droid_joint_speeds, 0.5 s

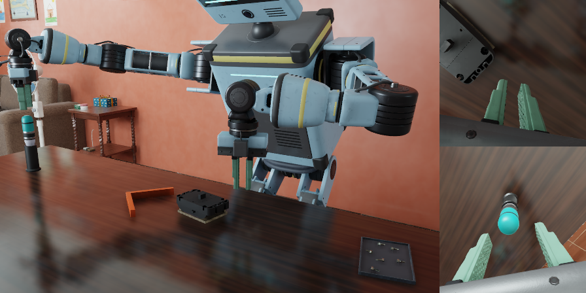R joints 130 64 -85 43 -97 103 23, 512 -673 224, 0 0 -100, -70 -71 0, 60. L joints 109 36 -82 111 -98 95 -83, 468 139 95, 0 0 -100, -40 92 0, 17. Torso joints 363. Base. Camera 1237 604 414, -80 -55 -25, -57 82 -1

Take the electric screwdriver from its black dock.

[-0.01, 0.00, 0.00, -0.01, 0.00, -0.01, 0.00, 0.45, -0.08, 0.63, 0.07, 0.23, 0.02, -0.06, 0.71, 0.85, 0.002, 0.000, 0.000, 0.000]
